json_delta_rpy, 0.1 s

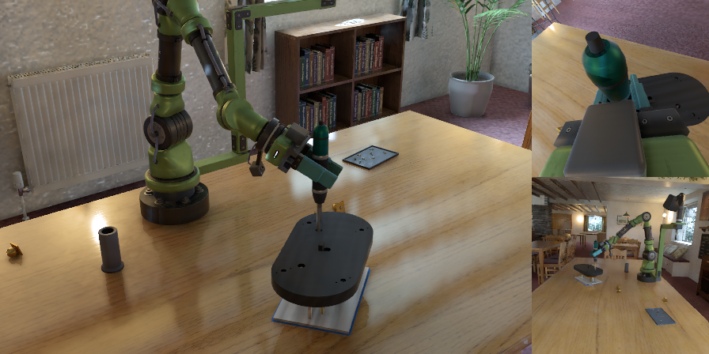R 453 112 224, 72 51 -47, 58 -81 0, 35. Camera 1268 -612 718, -74 52 -42, 58 81 -2

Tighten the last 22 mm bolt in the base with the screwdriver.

{"arm": {"grip": 0.00}}
